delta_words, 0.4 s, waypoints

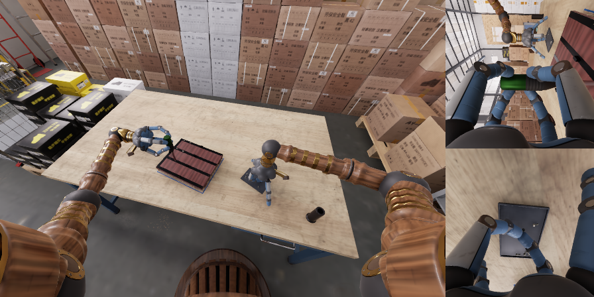R 210 815 440, 1 100 0, -98 1 -18, 0, tips 0 -7 162, 135 0 167, 0 8 162, -136 0 166. L -285 621 559, 98 1 -18, -13 69 -71, 40, tips 0 31 177, 30 2 177, -1 -28 177, -29 -1 177. Base. Head 0 50. Camera 835, 0 77 64, 100 0 0

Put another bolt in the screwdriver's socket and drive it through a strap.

R right 0t500500499i500500500m500499499r500500500 L left 1 down 1 away 1 tipaway 0 close 15t497479489i469480481m519530481r530519481 B500500500 E499501
